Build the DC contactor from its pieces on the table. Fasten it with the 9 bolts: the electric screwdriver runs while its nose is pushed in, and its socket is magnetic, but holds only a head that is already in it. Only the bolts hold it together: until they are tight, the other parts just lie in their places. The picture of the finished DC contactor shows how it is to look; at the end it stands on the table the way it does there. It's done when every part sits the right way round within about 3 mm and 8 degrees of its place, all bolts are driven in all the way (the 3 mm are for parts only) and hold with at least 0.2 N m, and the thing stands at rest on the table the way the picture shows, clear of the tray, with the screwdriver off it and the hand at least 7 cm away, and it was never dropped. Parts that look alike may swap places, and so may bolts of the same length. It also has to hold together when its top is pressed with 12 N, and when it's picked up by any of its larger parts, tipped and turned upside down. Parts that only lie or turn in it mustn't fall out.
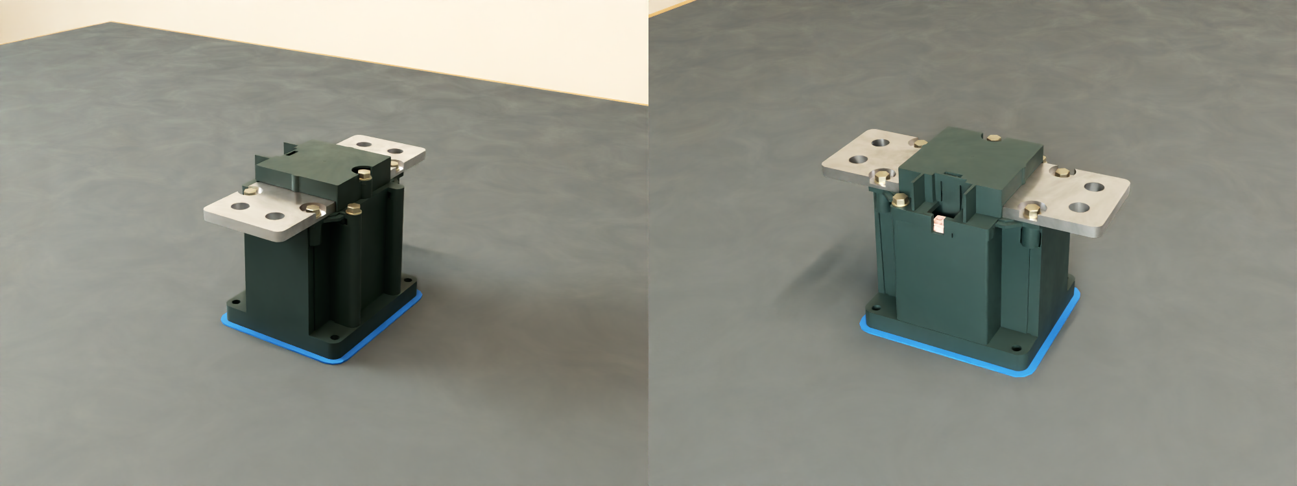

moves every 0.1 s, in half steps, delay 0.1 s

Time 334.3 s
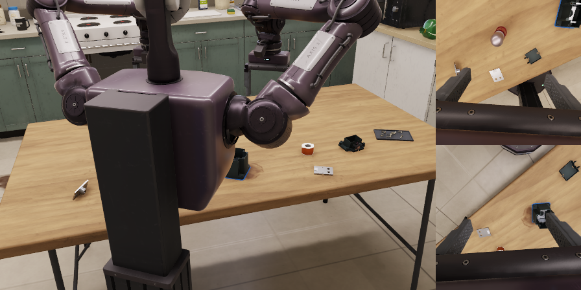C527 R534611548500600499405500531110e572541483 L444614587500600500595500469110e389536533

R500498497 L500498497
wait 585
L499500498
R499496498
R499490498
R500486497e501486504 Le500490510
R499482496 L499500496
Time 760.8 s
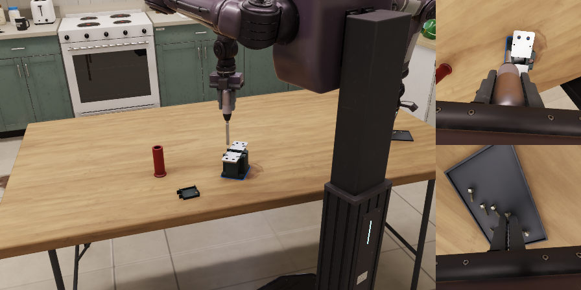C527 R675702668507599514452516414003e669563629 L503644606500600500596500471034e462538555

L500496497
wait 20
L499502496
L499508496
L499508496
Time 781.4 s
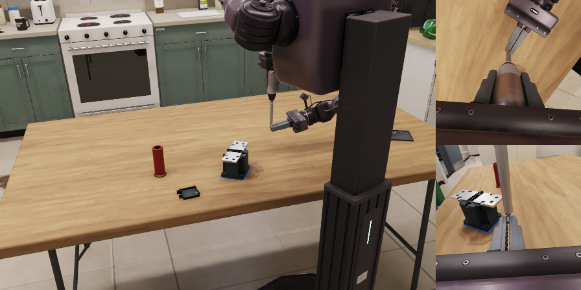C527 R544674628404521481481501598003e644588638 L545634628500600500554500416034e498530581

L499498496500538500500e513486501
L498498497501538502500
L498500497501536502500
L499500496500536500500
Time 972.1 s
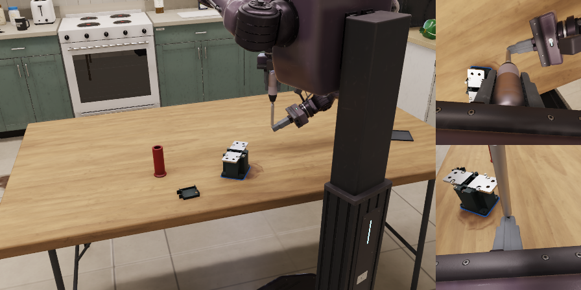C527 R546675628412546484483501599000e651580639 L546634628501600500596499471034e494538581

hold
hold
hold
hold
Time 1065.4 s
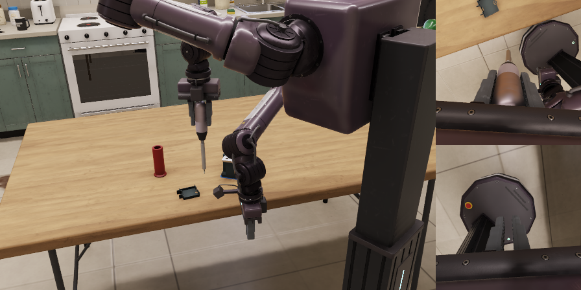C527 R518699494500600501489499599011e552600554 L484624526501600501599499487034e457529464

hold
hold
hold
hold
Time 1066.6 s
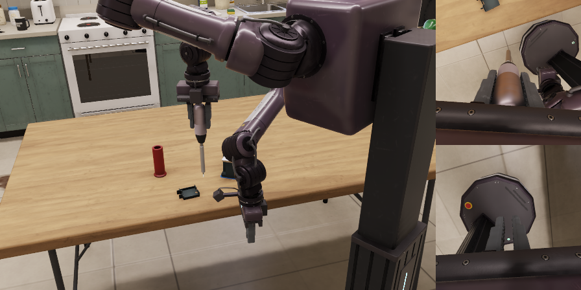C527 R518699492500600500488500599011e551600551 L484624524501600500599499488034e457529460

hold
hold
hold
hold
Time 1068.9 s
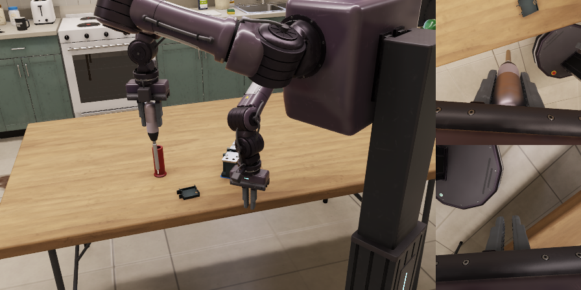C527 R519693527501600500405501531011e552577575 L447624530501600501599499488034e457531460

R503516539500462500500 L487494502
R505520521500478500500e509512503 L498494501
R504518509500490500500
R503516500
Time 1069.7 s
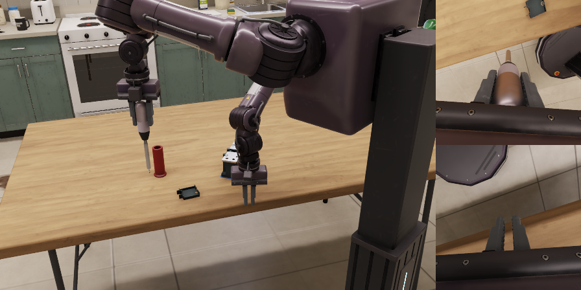C527 R519699537501600499400501500011e555578578 L442624531500600501599500488034e457531461

hold
hold
hold
hold
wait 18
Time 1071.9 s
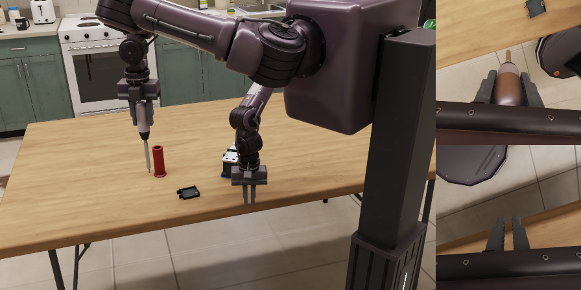C527 R519699537501600499400501500011e554578578 L442624531500600501599500488034e457531461

hold
hold
hold
hold
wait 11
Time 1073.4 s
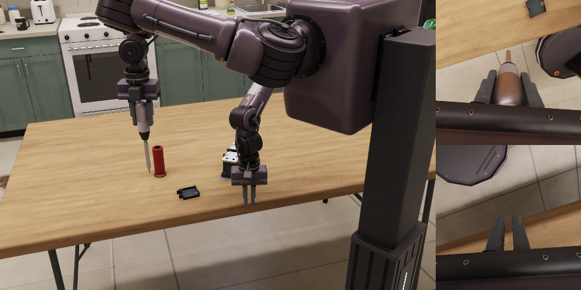C527 R519699537501600499400501500011e554578578 L442624531500600501599500488034e457531461

hold
hold
hold
hold
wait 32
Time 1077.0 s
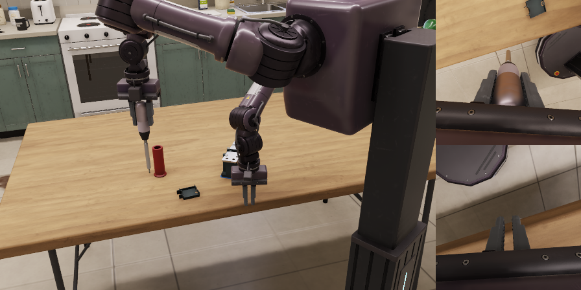C527 R519699537501600499400501500011e554578578 L442624531500600501599500488034e457531461

hold
hold
hold
hold
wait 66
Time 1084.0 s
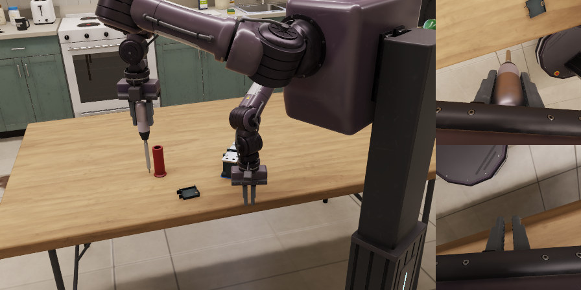C527 R519699537501600499400501500011e554578578 L442624531500600501599500488034e457531461

hold
hold
hold
hold
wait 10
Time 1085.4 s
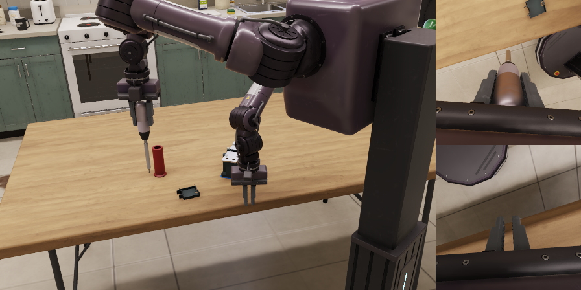C527 R519699537501600499400501500011e554578578 L442624531500600501599500488034e457531461

hold
hold
hold
hold
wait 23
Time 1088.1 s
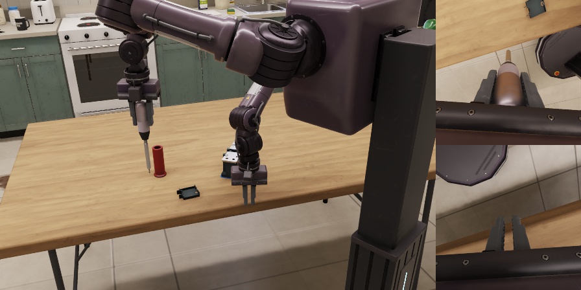C527 R519699537501600499400501500011e554578578 L442624531500600501599500488034e457531461

hold
hold
hold
hold
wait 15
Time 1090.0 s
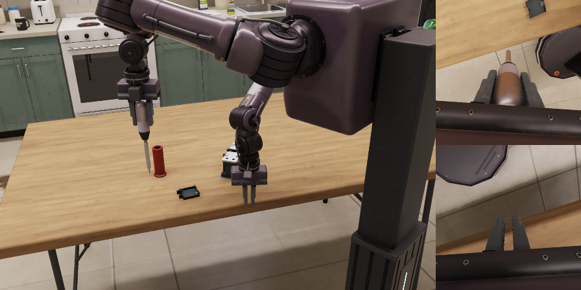C527 R519699537501600499400501500011e554578578 L442624531500600501599500488034e457531461

hold
hold
hold
hold
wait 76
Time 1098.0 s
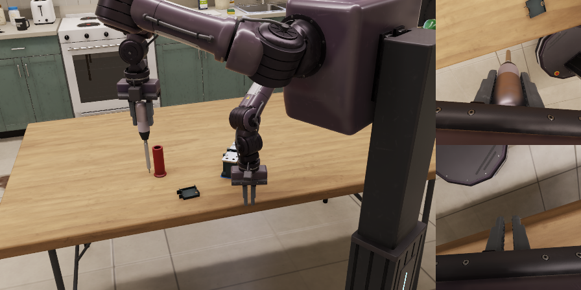C527 R519699537501600499400501500011e554578578 L442624531500600501599500488034e457531461

hold
hold
hold
hold
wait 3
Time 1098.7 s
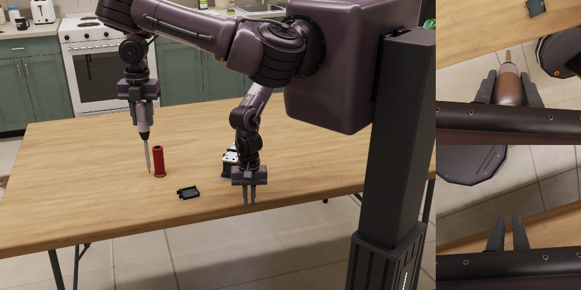C527 R519699537501600499400501500011e554578578 L442624531500600501599500488034e457531461

hold
hold
hold
hold
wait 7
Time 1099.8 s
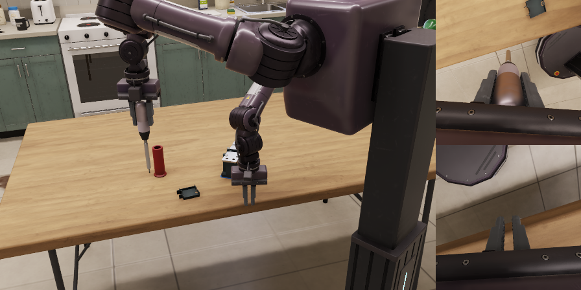C527 R519699537501600499400501500011e554578578 L442624531500600501599500488034e457531461

hold
hold
hold
hold
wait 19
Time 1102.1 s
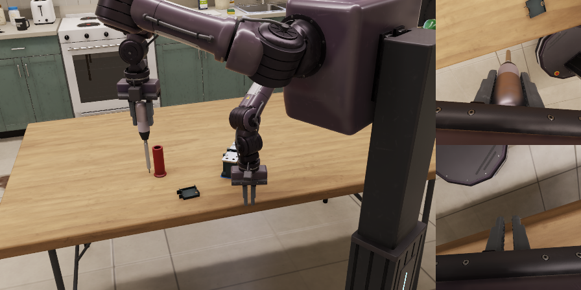C527 R519699537501600499400501500011e554578578 L442624531500600501599500488034e457531461

hold
hold
hold
hold
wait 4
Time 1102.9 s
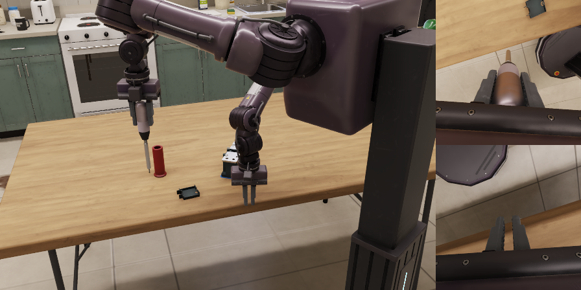C527 R519699537501600499400501500011e554578578 L442624531500600501599500488034e457531461

hold
hold
hold
hold
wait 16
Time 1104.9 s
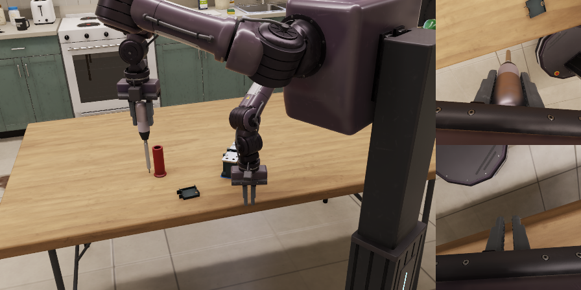C527 R519699537501600499400501500011e554578578 L442624531500600501599500488034e457531461

hold
hold
hold
hold
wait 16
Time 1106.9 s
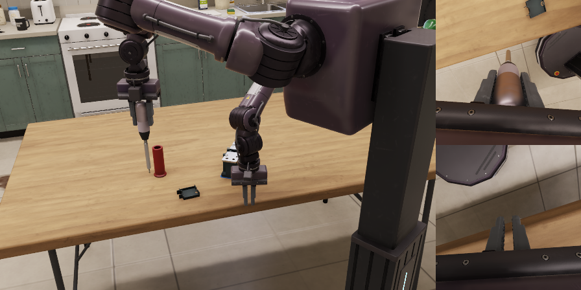C527 R519699537501600499400501500011e554578578 L442624531500600501599500488034e457531461

hold
hold
hold
hold
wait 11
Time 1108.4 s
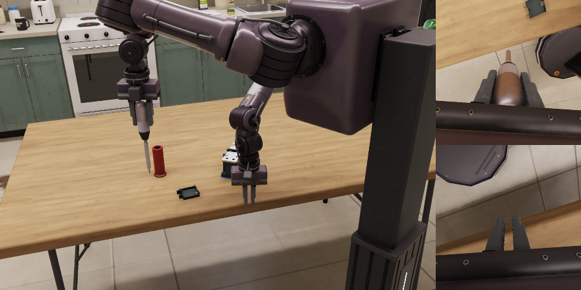C527 R519699537501600499400501500011e554578578 L442624531500600501599500488034e457531461

hold
hold
hold
hold
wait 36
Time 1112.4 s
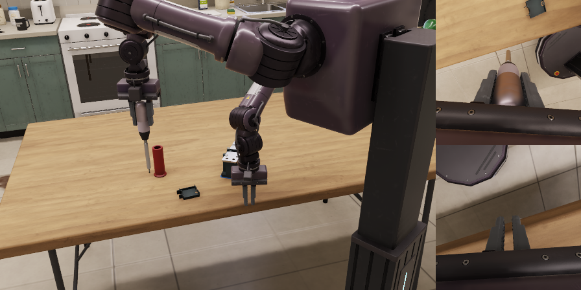C527 R519699537501600499400501500011e554578578 L442624531500600501599500488034e457531461

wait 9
R504498499500504500500
R507496495501512502500
R513494491501524502500
R519490485500538500500
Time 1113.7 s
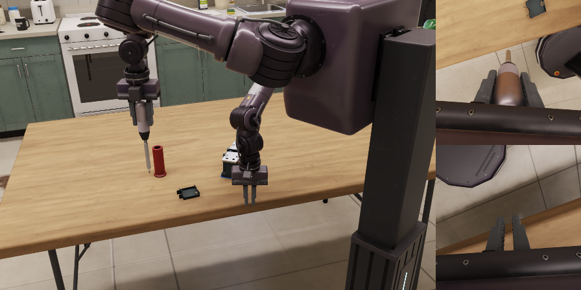C527 R520698536500600500400500506011e555578578 L442624531500600501599500488034e457531461

R522486480500554500500
R528484478500568500500
R532482475500576500500
R533482474500582500500
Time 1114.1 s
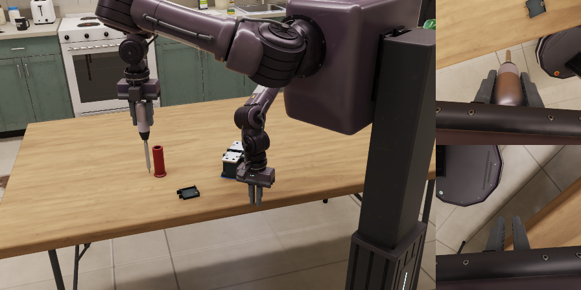C527 R525695532501600500413501549011e559582580 L442624531500600501599500488034e457531461

R534484472500584500500
R532486473501584502500
R531486474503584500500
R531488471500584500500
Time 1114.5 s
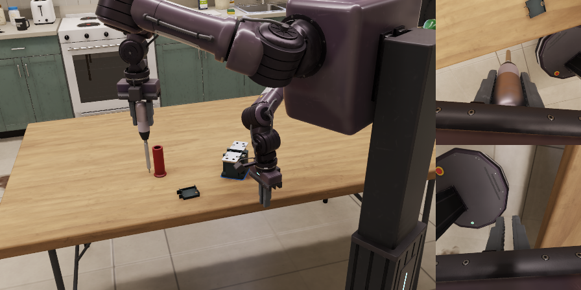C527 R531692525500600500460500592011e566588582 L443624531500600501599500488034e457531461

R533490470500584500500
R532490473500584500500
R532490473500584500500
R535492473500584500500
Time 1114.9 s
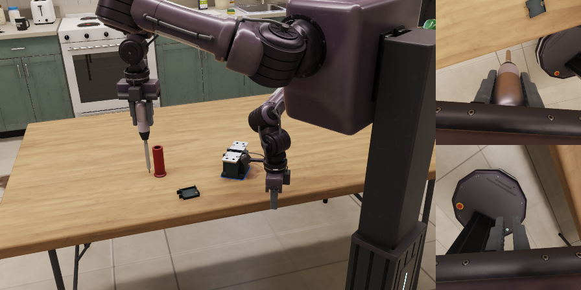C527 R538690519500600500524500597011e572596580 L442624531500600501599500488034e457531461

R535494473502582499500
R534494469502582499500e499512488
R533494467500584500500e478492493
R533494470501584502500e475490496
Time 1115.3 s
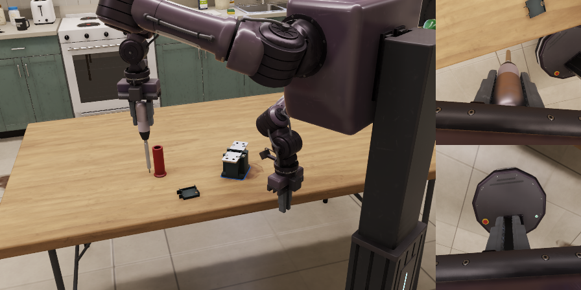C527 R545688512501600500577499564011e576602578 L443624531500600501599500488034e457531461

R533498470500584500500e486502490
R533500474500584500500e493506490
R535500473500584500500e492504489
R535500473500586500500e501512487
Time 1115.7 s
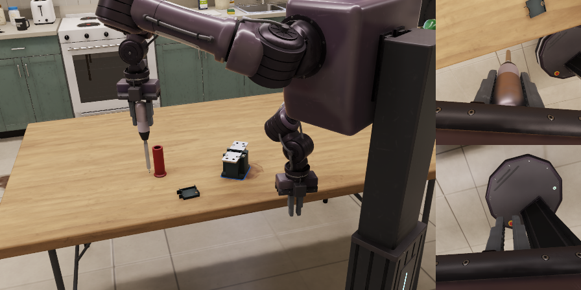C527 R552688506500600500600500505011e573602576 L442624531500600501599500488034e457531461

R532502473500584500500e500514486
R532506473500584500500e504518485
R529508472500582500500
R529512472500576500500
